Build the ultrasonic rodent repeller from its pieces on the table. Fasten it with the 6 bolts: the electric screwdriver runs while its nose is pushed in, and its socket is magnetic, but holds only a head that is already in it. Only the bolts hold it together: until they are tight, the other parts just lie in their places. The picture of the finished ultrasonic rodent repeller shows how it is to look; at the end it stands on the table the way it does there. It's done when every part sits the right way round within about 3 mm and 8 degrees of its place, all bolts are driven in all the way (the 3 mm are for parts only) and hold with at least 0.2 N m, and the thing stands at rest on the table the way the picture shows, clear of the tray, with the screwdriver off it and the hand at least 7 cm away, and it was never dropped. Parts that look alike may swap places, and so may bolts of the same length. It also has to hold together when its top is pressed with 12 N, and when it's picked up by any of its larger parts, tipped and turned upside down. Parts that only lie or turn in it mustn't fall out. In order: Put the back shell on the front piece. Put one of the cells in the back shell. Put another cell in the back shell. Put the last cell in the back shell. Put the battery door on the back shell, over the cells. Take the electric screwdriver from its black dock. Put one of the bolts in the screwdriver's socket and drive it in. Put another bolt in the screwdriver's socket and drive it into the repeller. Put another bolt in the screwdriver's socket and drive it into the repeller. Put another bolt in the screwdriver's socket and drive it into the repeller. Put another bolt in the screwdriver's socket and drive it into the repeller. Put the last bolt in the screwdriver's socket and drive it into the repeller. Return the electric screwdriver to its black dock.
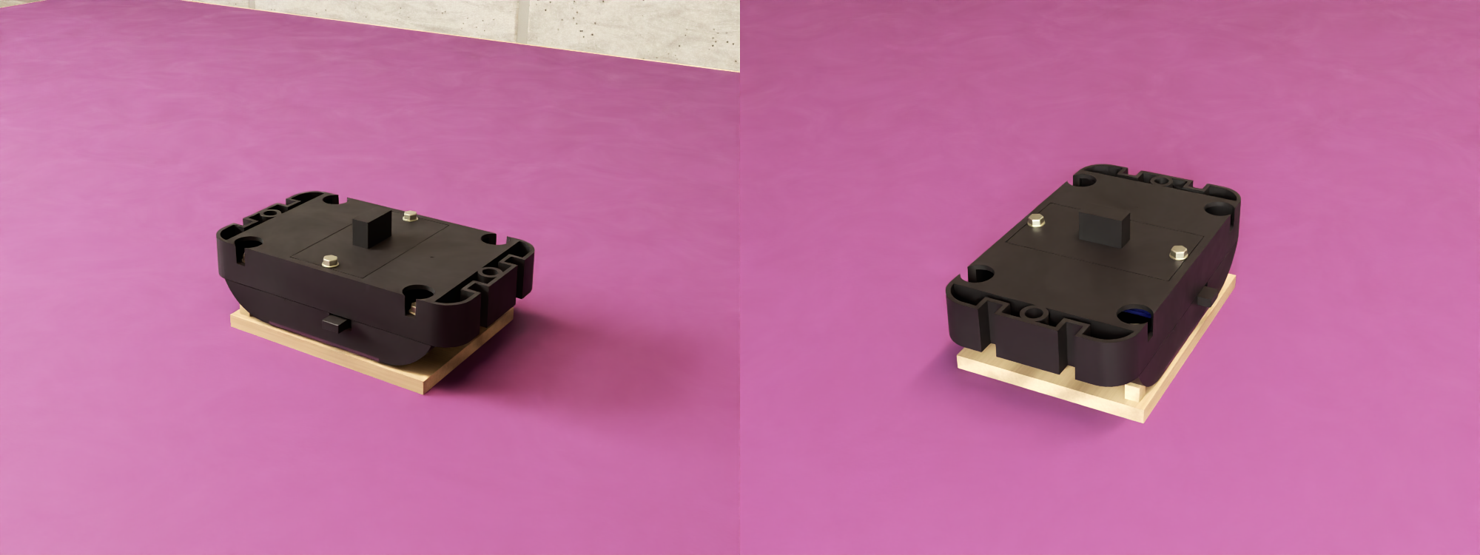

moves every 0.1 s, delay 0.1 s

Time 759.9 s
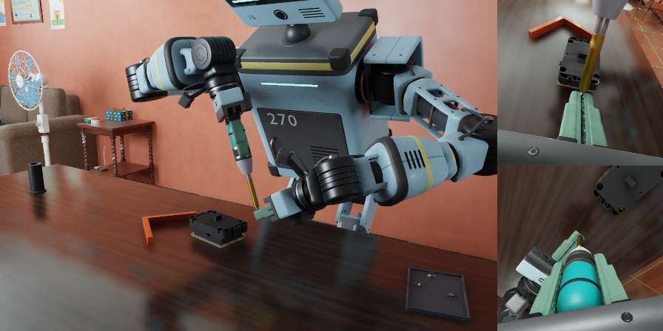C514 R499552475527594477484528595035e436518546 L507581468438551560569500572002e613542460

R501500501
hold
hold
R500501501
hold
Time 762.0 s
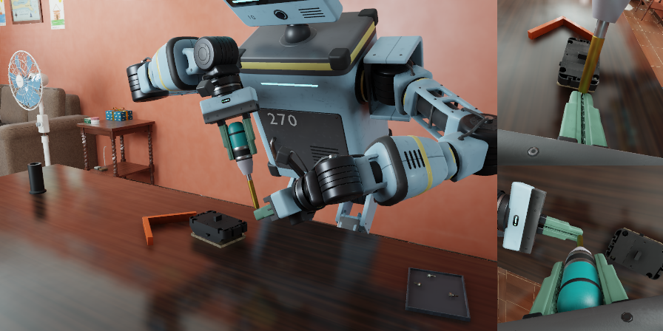C514 R499552475525594478405529515035e437518545 L507581468438551560569500572001e613542460

hold
hold
hold
R500500500501500500500
hold
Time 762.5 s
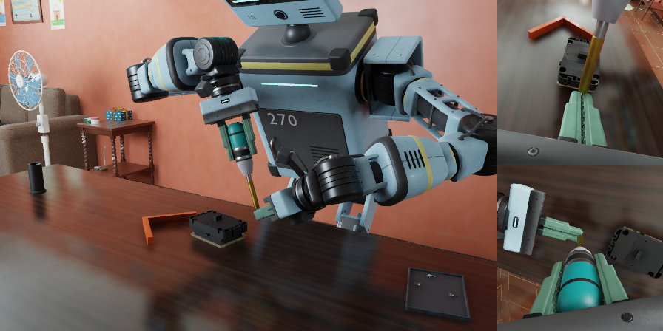C514 R499552475525594478406529517035e437518545 L507581468438551560569500572001e613542460

hold
hold
hold
hold
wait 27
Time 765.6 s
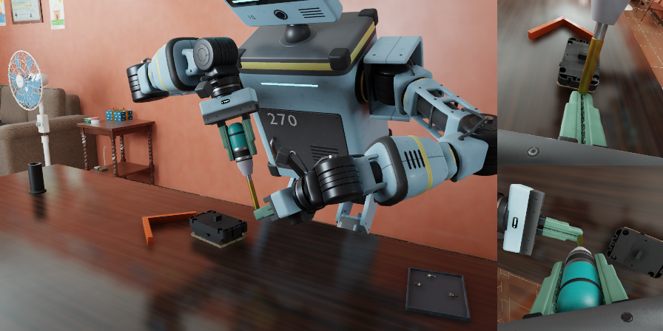C514 R499553475525594478406529517035e437518545 L507581468438550560569500572001e613542460

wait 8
L500500500500500500515
L500500500500500500511
hold
hold
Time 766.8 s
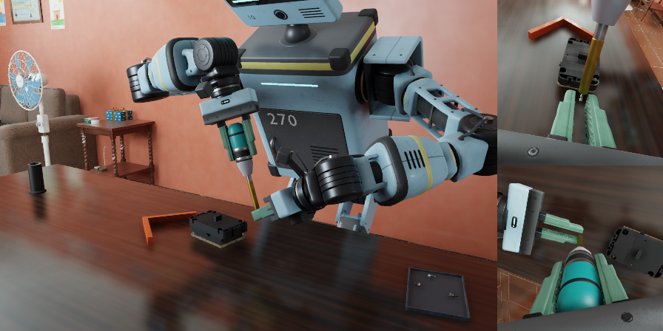C514 R499553475525594478406529517035e437518545 L507581468438550560569500572013e613542460

L500500500500500500540
R496493502503500504500 L500500500500500500540
R490487505507498509500 L500500500500500500540
R480494503512496515500 L500500500500500500540
